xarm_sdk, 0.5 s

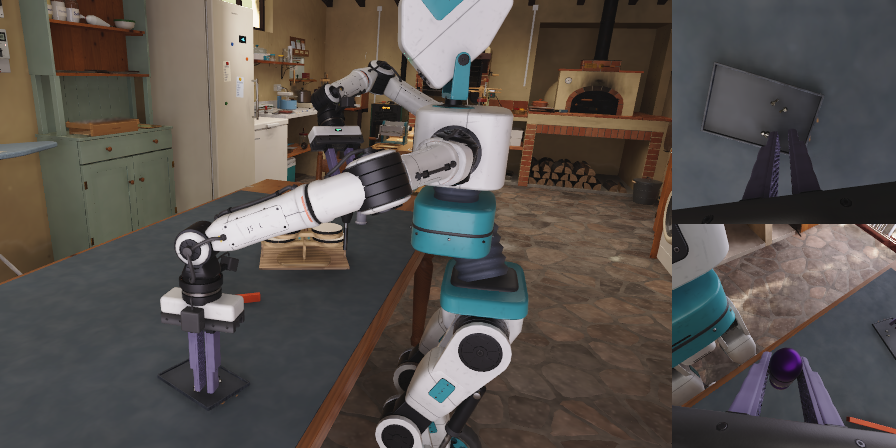R 290 114 1043, -40 45 -80, 74 67 0, 35. L 406 594 787, 0 0 -100, -100 -8 0, 13. Base. Camera -5 1240 1311, 27 -92 -29, -96 -29 4
right.set_servo_cartesian([290.2, 114.3, 1043.2, 179.7, -37.3, 132.1])
right.set_gripper_position(231)
left.set_servo_cartesian([406.1, 594.4, 786.9, 179.8, 0.2, -85.6])
left.set_gripper_position(84)
base.move(0.0, 0.0, 0.0)

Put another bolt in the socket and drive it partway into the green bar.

right.set_servo_cartesian([290.3, 114.2, 1044.2, 179.7, -37.3, 132.1])
right.set_gripper_position(166)
left.set_servo_cartesian([404.9, 605.4, 788.3, 179.8, 0.1, -85.6])
base.move(-0.1, 0.0, 0.0)
